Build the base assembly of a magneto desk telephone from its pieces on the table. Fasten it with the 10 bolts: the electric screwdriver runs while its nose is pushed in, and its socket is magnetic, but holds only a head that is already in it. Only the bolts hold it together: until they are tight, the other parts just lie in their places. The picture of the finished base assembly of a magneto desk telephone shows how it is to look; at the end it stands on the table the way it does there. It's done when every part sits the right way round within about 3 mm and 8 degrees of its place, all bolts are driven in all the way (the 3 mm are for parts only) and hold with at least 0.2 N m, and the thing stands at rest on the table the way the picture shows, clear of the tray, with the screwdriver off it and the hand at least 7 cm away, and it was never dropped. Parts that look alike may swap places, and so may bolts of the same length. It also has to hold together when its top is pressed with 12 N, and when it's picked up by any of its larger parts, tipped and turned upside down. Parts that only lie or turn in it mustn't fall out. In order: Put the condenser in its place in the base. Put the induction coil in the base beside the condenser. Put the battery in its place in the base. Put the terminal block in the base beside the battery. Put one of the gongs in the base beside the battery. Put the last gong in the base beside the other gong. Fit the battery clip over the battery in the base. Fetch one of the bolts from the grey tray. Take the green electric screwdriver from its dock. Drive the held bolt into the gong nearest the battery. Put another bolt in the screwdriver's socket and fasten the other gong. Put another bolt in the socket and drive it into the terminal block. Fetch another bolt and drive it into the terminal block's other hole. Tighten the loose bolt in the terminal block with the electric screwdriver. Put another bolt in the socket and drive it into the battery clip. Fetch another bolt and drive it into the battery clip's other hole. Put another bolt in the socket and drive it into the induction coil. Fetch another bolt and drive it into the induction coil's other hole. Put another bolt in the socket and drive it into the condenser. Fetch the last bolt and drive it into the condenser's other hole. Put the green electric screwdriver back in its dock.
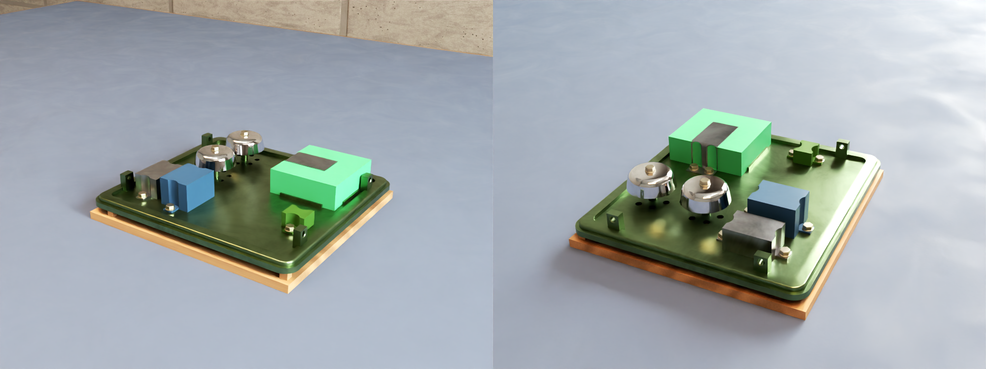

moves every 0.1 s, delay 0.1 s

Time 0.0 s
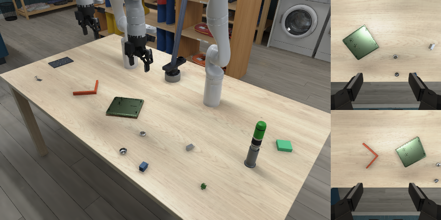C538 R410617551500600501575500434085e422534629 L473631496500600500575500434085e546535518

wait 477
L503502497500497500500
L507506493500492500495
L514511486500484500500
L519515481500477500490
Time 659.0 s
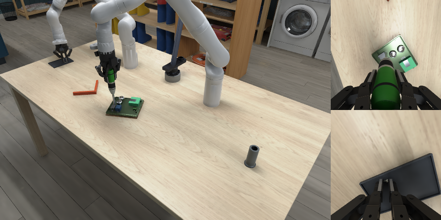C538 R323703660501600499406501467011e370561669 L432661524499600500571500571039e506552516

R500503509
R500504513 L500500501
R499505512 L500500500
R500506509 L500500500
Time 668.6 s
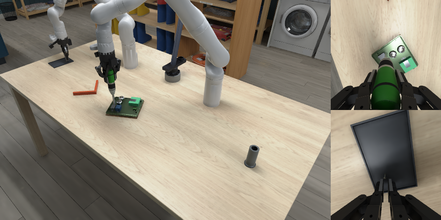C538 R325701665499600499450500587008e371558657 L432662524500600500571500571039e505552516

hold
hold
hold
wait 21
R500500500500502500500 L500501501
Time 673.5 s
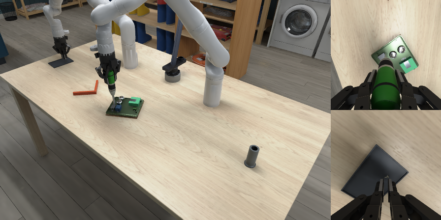C538 R323698663500600501599500485008e367563628 L432663524500600500571500571039e505553516

R498503499500529500500 L501504500
R498503500500528500500
R498503499500528500500
R498504499500527500500
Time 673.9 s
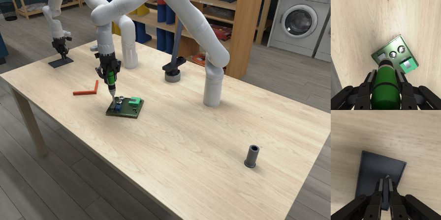C538 R322699662500600501584500445008e365567622 L432663524499600500571500571039e505553516

R498504499500526500500
R499504500500524500500
R499503499500519500500
R499502499500515500500 L500504500
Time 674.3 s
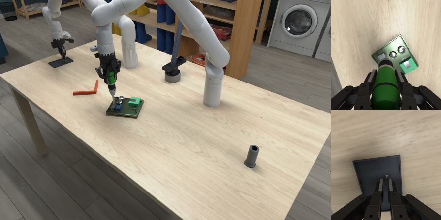C538 R321700662501600501560500420008e363571618 L432663524499600500570500572039e505553516

R499502500500510500500
R500502501500506500500
R500501500
L501503500
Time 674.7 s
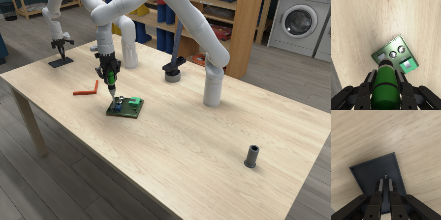C538 R321701662501600501543501410008e362573616 L432663524500600500570500571039e505553516

L501502500
L501500500
L500499500
L500499500
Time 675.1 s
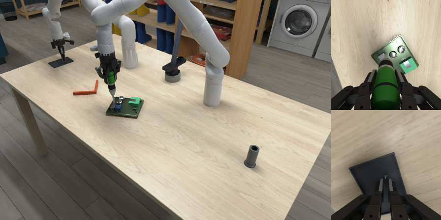C538 R321701662501600501542500409008e362573616 L432663524499600500571500571039e505553516

hold
hold
hold
hold
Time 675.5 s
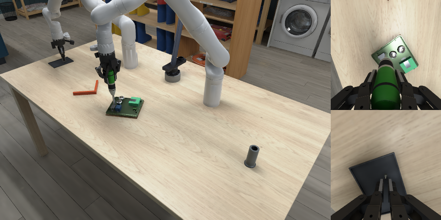C538 R321701662501600501542500409008e362573616 L432663524500600500571500571039e505553516

hold
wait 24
R500500500500501500500
R500501501500504500500 L501500500500498500500
R500502501500506500500 L501499500500496500500
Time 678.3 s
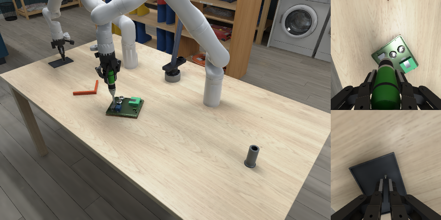C538 R321701662501600501541500409008e362573616 L432663524499600500570500571039e505552516

R500504501500505500500
R500504500 L500498500
R501504500 L500497500
R500503500 L500496500
